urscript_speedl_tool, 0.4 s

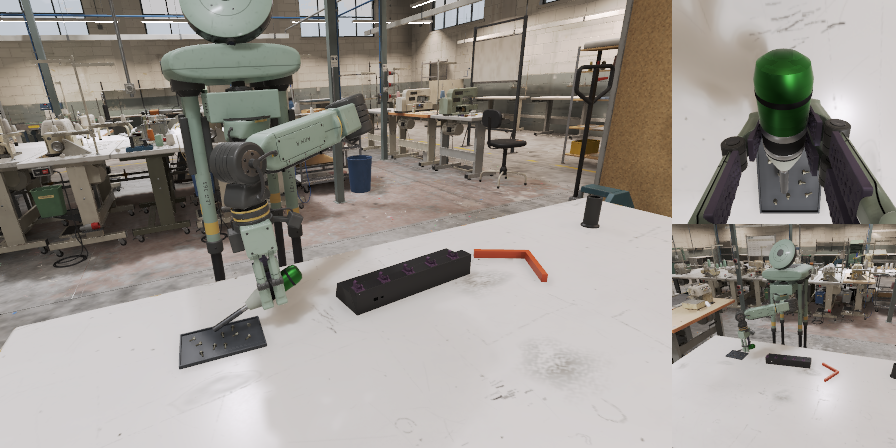R -141 352 623, 10 99 4, 33 1 -94, 37. Base. Camera 429, -2 34 94, 100 6 0

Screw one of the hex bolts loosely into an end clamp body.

speedl(in_tool([-0.004, -0.001, 0.013, 0.00, 0.01, -0.05]), a=5)
rq_move(212)
set_base([0.000, 0.000, 0.000])
